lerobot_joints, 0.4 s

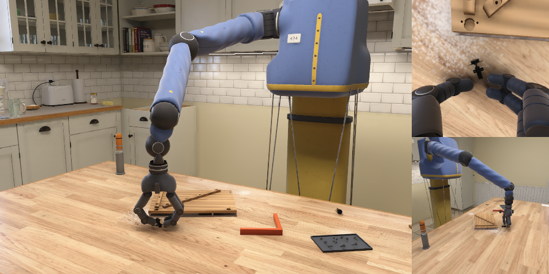R joints 79 14 -123 47 -56 14 8, 959 -200 15, 0 0 -100, -55 84 0, 24, tips 0 -24 159, 15 23 161, -15 22 160. Torso joints 878. Base. Camera 1841 539 523, -83 -53 -19, -54 84 0
{"j1.pos": 79.0, "j2.pos": 13.8, "j3.pos": -122.8, "j4.pos": 47.2, "j5.pos": -55.6, "j6.pos": 14.0, "j7.pos": 7.9, "grip.pos": 16, "thumb_x.pos": 0.0, "thumb_y.pos": -24.2, "thumb_z.pos": 159.0, "index_x.pos": 15.2, "index_y.pos": 22.5, "index_z.pos": 160.7, "middle_x.pos": -15.2, "middle_y.pos": 22.2, "middle_z.pos": 160.3, "t1.pos": 878.1, "forward.pos": 0.0, "left.pos": 0.0, "turn_left.pos": 0.0}

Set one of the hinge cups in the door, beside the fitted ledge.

{"j1.pos": 78.4, "j2.pos": 13.3, "j3.pos": -122.9, "j4.pos": 46.1, "j5.pos": -55.3, "j6.pos": 14.4, "j7.pos": 7.5, "grip.pos": 16, "thumb_x.pos": 0.0, "thumb_y.pos": -24.3, "thumb_z.pos": 159.0, "index_x.pos": 15.2, "index_y.pos": 22.6, "index_z.pos": 160.6, "middle_x.pos": -15.2, "middle_y.pos": 22.3, "middle_z.pos": 160.2, "t1.pos": 878.2, "forward.pos": 0.0, "left.pos": 0.0, "turn_left.pos": 0.0}
